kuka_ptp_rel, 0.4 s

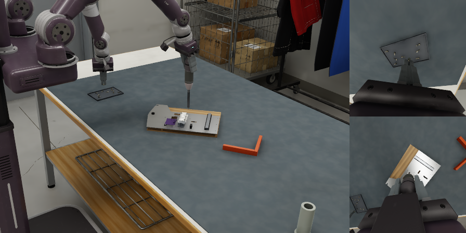R joints 2 42 25 67 2 29 -1, 611 -209 243, 29 0 -96, -3 -100 -1, 36. L joints -1 32 74 54 -43 18 106, 433 225 71, 10 21 -97, -90 44 1, 2. Torso joints 815. Base. Camera -435 -1485 845, 54 71 -45, 80 -60 2

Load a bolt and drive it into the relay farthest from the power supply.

R: PTP_REL {A1 0.12, A2 0.04, A3 0.00, A4 -0.03, A5 0.17, A6 0.00, A7 -0.24}
R: GRIP(26.7)
L: PTP_REL {A1 -0.14, A2 -0.05, A3 0.05, A4 -0.04, A5 -0.01, A6 0.09, A7 0.13}
L: GRIP(0.0)
